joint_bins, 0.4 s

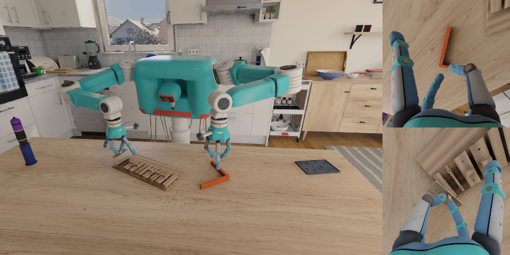R joints 68 46 -71 112 76 -87 88, 399 -150 71, 0 0 -100, 99 -15 0, 4, tips 0 -8 123, 87 0 116, 0 9 124, -87 0 116. L joints 71 73 -72 116 -91 80 -21, 413 300 123, 0 0 -100, 18 -98 0, 18, tips 0 15 123, 90 0 114, 0 -16 123, -96 0 109. Torso joints 404. Base. Camera 1090 404 535, -88 -27 -40, -28 96 -2

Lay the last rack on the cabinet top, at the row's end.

127 107 124 112 120 128 152 0 128 128 128 128 128 128 128 128 128 128 128 128 128 128 128 128 128 128 128 36 128 128 128 128 128 128 128 128 128 128 128 128 129 128 128 128
